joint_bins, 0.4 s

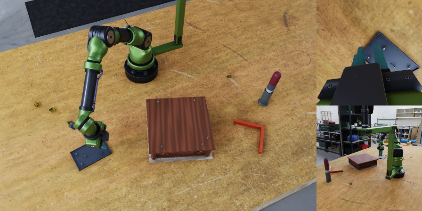R joints 55 46 17 81 -29 80 -117, 342 -304 45, -10 22 -97, 82 -54 -21, 25. Camera 943 -341 1097, -53 24 -81, 41 91 1

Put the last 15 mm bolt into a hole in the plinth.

122 120 113 137 113 67 80 67
